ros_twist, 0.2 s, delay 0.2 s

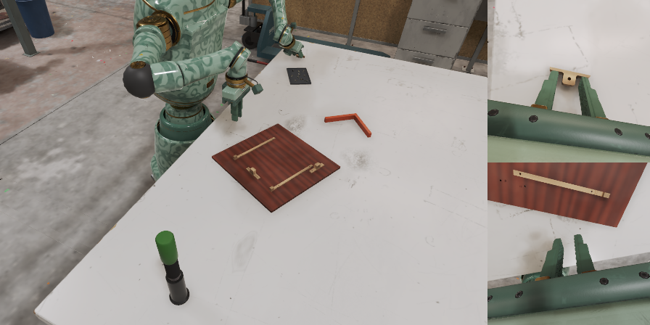R 426 -271 123, 0 0 -100, -1 -100 0, 18. L 390 483 17, 20 68 -71, 96 -28 0, 32. Base. Camera 868 -1129 792, -32 66 -68, 90 44 0

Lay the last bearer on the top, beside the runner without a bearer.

right_twist: {linear: {x: 0.000, y: 0.000, z: 0.000}, angular: {x: 0.00, y: 0.00, z: 0.00}}
right_gripper: {position: 0.018}
left_twist: {linear: {x: 0.000, y: 0.000, z: 0.000}, angular: {x: 0.00, y: 0.00, z: 0.00}}
left_gripper: {position: 0.000}
cmd_vel: {linear: {x: 0.000, y: 0.000}, angular: {z: 0.00}}
